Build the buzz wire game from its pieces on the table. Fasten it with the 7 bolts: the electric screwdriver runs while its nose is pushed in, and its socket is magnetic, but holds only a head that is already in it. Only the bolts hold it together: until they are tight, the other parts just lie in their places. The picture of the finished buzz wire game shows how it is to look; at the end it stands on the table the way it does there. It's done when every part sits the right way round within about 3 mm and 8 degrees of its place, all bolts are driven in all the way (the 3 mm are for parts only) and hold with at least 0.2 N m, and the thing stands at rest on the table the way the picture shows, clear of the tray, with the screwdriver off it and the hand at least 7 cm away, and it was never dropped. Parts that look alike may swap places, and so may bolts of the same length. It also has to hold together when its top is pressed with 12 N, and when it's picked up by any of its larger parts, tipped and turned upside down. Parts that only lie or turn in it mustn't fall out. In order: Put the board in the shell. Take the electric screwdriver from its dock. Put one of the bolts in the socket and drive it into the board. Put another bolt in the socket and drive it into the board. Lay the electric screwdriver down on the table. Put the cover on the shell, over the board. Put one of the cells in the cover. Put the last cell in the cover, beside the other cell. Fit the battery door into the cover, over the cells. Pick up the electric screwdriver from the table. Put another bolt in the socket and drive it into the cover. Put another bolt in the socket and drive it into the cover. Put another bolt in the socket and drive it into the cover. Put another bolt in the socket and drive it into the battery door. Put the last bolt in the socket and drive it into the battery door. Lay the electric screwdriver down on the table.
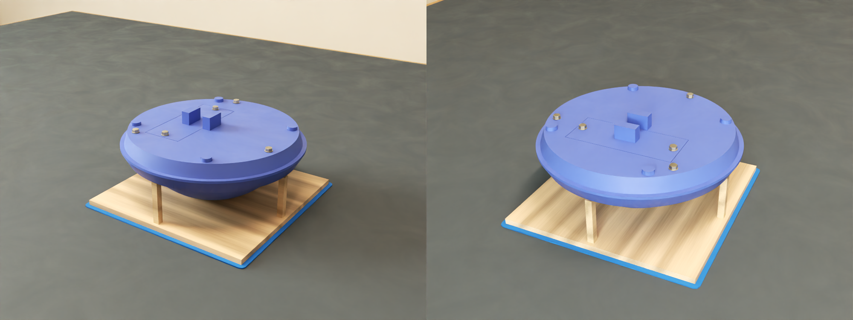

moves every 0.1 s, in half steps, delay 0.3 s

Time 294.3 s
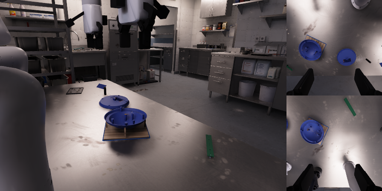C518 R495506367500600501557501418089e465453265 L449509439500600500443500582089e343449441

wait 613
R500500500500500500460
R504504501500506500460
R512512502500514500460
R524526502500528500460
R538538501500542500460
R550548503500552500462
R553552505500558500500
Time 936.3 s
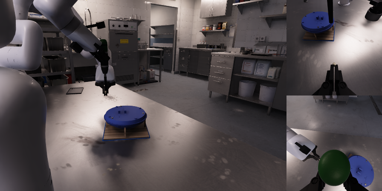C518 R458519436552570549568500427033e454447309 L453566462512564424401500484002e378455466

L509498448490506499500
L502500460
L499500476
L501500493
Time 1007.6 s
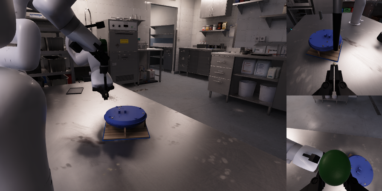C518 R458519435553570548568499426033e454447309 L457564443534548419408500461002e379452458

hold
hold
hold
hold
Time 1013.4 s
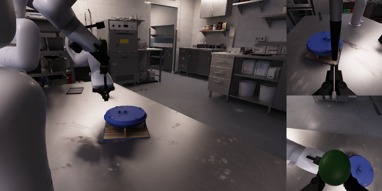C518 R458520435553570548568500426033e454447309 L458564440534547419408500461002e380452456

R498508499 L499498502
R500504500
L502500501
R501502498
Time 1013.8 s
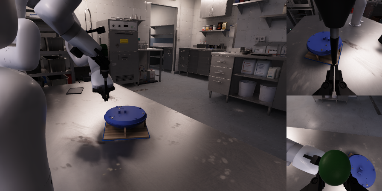C518 R458524435553570548568499426033e454447311 L458564440534547419408500461002e380452456

R501502498
hold
R502504501
L500498500498504499500
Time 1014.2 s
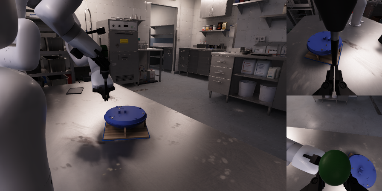C518 R458525435553570548568500426033e454447311 L458564440534547419408500461002e380452456

L500498500498510499500
L502498501497512500500
R501500498 L502498501499514502500
L502498501500510500500
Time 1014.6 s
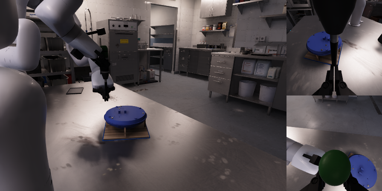C518 R458525435553570548568500426033e454447311 L458564440533547418407500463002e380452457

hold
hold
hold
hold
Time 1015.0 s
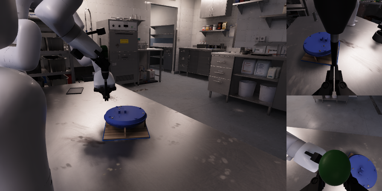C518 R458525435553570549568500426033e454447311 L458564440526547416404500471002e382454460

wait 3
L500500500500500500514
L500500500500500500504
hold
hold
R499490502
R498478499
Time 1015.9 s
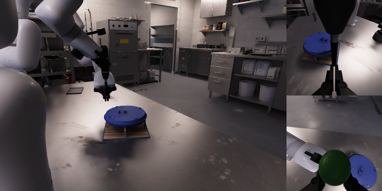C518 R459526435553570548568499426033e454447311 L458564440526547416404500471012e382453460

R503472490500502500500
R518482466502508501500
R533500439500516500500
R542508418501522498500
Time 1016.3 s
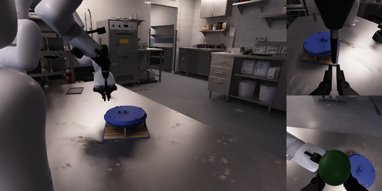C518 R459523435553570548568499426033e454447310 L458564440526547416404500471010e382453460

R543508411501524498500
R546510408500524500500
R548510408499524502500
R541506420500522500500
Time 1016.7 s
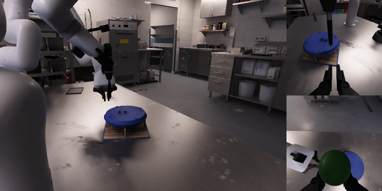C518 R466523421559569542558500418033e452446300 L458564440526547416404500471010e382454460

R533506436500518500500
R520510454498512499500
R513514472498508499500
R507516485
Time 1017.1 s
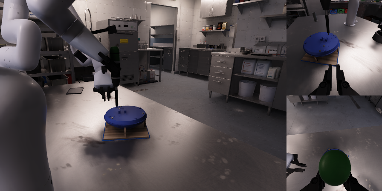C518 R475525402564570532543501410033e450447286 L458564440526547416404500471010e382454460

R503514497500502500500
R500508500
hold
hold
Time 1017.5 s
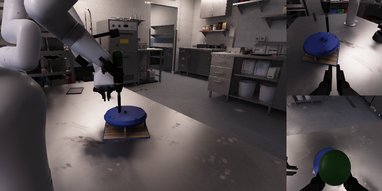C518 R478529397566570528539500408033e449447282 L458564440526547416404500471010e382454460

hold
hold
hold
hold
hold
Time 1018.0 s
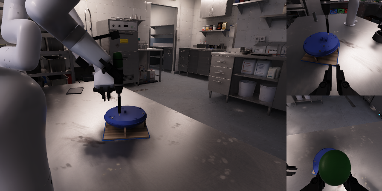C518 R478530397566570528538500408033e449447282 L458564440526547416404500471010e382454460

hold
hold
hold
hold
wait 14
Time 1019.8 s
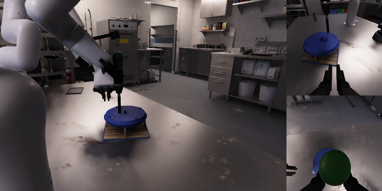C518 R478530397566570528538500408033e449447282 L458564440526547416404500471010e382454460

hold
hold
hold
hold
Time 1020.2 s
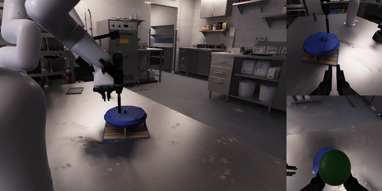C518 R478530397566570528538500408033e449447282 L458564440526547416404500471010e382454460

hold
hold
hold
hold
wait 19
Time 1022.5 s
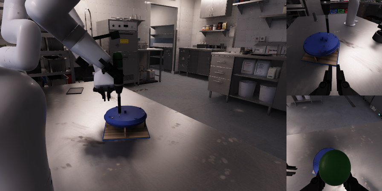C518 R478530397566570528538500408033e449447282 L458564440526547416404500471010e382454460

hold
hold
hold
hold
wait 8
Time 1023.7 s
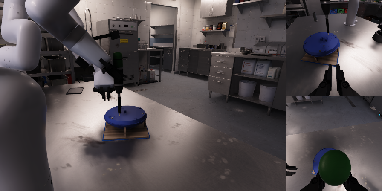C518 R478530397566570528539500408033e449447282 L458564440526547416404500471010e382454460

hold
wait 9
R500500500
R499502502
R497504500
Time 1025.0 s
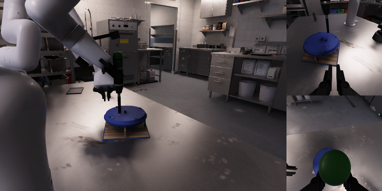C518 R478530397566570528539500408033e449447282 L458564440526547416404500471010e382454460

R497504500
R498504499
R501504498
R500502500
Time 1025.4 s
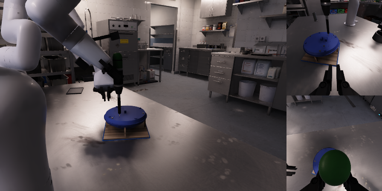C518 R478531397566570528539500408033e449447283 L458564440526547416404500471010e382454460

R499502502
R497500500
R498500499
R500498497
